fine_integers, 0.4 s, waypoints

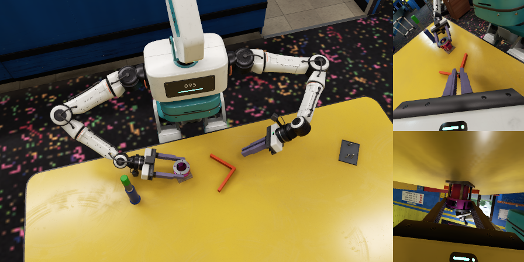R 368 -89 62, 21 95 -23, -98 21 0, 72. L 367 188 112, -6 -78 -62, -90 31 -30, 11. Base. Camera 1045 -69 1379, -54 5 -84, 16 99 -5
36770,-8881,6187,-12001,14861,9497,7172,36717,18785,11197,12658,-20850,9606,1061,0,0,0

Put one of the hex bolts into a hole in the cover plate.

36741,-8880,6188,-11997,14870,9495,6519,36216,2684,12897,13065,-16306,10563,0,0,12,-2
